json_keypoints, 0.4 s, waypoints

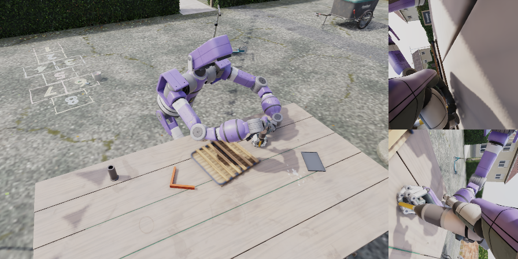R 612 74 172, 51 62 -60, -77 64 0, 0, tips 71 93 79, 21 35 82, 5 37 71, -12 43 47. L 562 68 5, 54 -71 -45, 80 60 0, 0, tips 18 -41 106, 19 -54 107, 7 -45 63, -10 -43 56. Base. Camera 1062 -961 1063, -55 53 -64, 70 72 -1
{"right": {"points": [551.0, -0.2, 243.6, 619.7, 67.6, 171.6, 604.3, 80.3, 171.6], "thumb": [70.9, 92.8, 78.6], "index": [20.7, 34.7, 81.7], "middle": [4.5, 36.9, 71.5], "ring": [-12.1, 42.6, 46.9]}, "left": {"points": [497.1, 153.8, 58.7, 569.9, 74.5, 4.7, 553.9, 62.4, 4.7], "thumb": [17.8, -41.1, 105.5], "index": [18.9, -53.8, 107.3], "middle": [6.8, -44.9, 63.2], "ring": [-10.0, -42.7, 55.9]}, "base": [0.0, 0.0, 0.000]}

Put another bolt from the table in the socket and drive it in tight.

{"right": {"points": [550.9, 0.4, 240.4, 619.6, 68.1, 168.3, 604.2, 80.8, 168.3], "thumb": [64.6, 95.4, 80.7], "index": [21.0, 34.5, 76.4], "middle": [5.4, 38.4, 64.9], "ring": [-13.1, 45.3, 46.4]}, "left": {"points": [497.1, 154.0, 57.1, 569.7, 74.6, 3.0, 553.8, 62.5, 3.0], "thumb": [19.6, -46.2, 102.8], "index": [19.8, -49.0, 104.6], "middle": [6.8, -44.9, 62.2], "ring": [-10.0, -42.8, 56.7]}}
